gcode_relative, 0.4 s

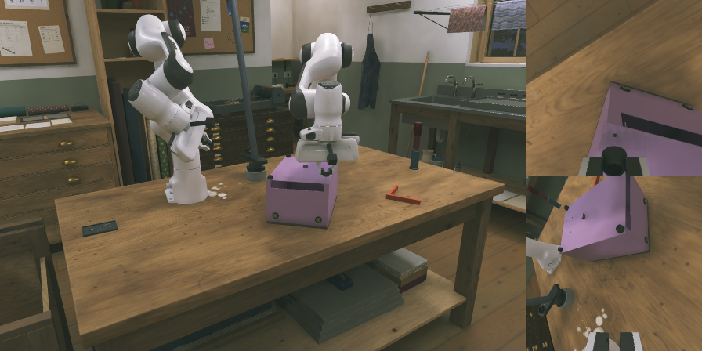R 380 -392 303, 1 74 -68, 57 -56 -60, 9. L 597 -65 207, 0 -1 -100, -50 -87 1, 18. Camera 1519 -845 592, -82 48 -32, 51 86 -3

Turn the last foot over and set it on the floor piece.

T1 G91 G1 X-35.8 Y-80.9 Z-23.6 A-10.5 B10.9 C-14.8 S9.3
T2 G91 G1 X1.4 Y-0.5 Z-5.0 A0.3 B0.0 C0.0 S14.1
